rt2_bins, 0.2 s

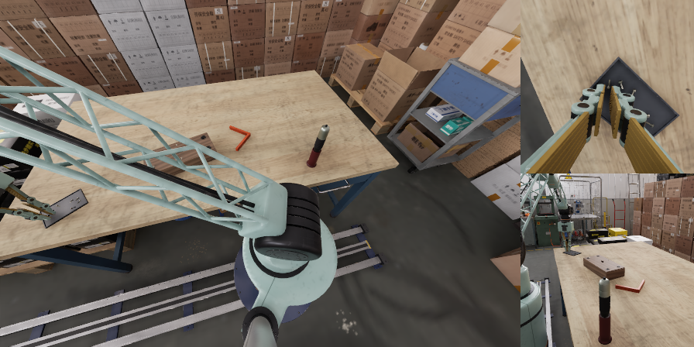R 859 353 34, -2 -1 -100, 37 -93 0, 10. Base. Camera 17 148 668, 29 -49 -82, -86 -51 0

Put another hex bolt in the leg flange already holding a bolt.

0 128 129 123 128 128 129 240 128 128 128
